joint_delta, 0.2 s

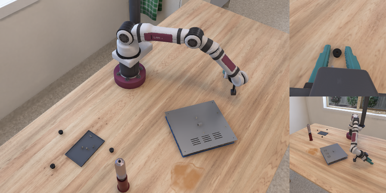R joints -19 75 56 28 87 -154, 402 339 30, -39 68 -62, 87 50 0, 29. Camera 638 -694 986, -39 50 -77, 78 62 1

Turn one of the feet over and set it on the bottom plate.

R499514489502497499500
